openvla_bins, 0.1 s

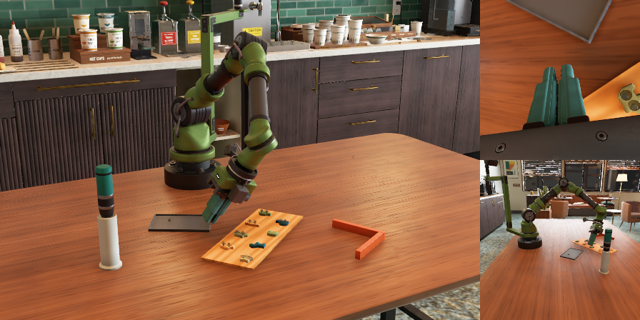R -68 127 1413, -52 77 38, 76 20 62, 6. Camera 605, 0 -95 -30

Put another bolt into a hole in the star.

134 130 120 142 102 133 0
